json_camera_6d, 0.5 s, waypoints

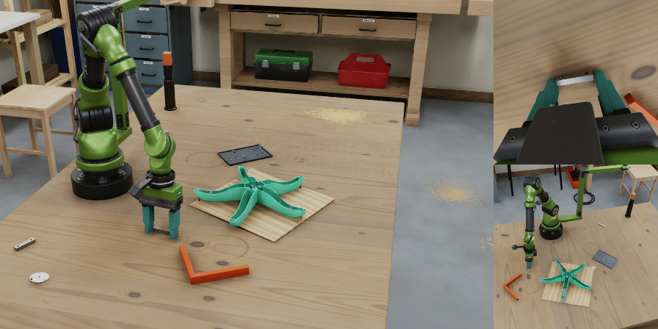R -209 161 1495, -3 94 35, 93 16 -34, 58. Camera 809, -1 -90 -44
{"arm": {"position": [-0.209, 0.161, 1.495], "rotation": [0.371, -0.315, 0.874, 0.928, 0.156, -0.338], "gripper": 0.058}}

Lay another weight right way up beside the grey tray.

{"arm": {"position": [-0.208, 0.161, 1.495], "rotation": [0.370, -0.315, 0.874, 0.929, 0.155, -0.337], "gripper": 0.045}}
